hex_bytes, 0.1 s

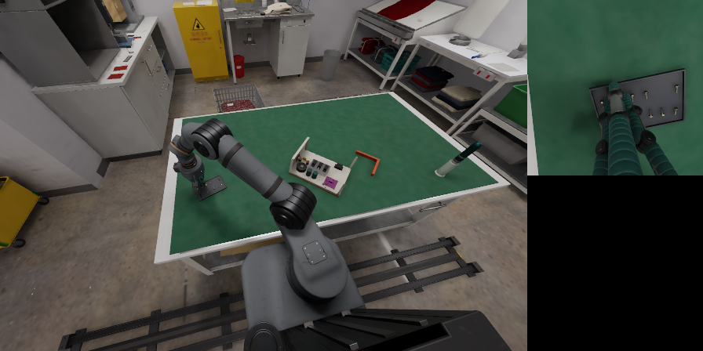R -324 753 502, -7 99 10, 44 -6 90, 14. Base. Camera 772, 0 80 60, 100 0 0

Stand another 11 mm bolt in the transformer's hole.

7FB7FB814800800800E42800800800
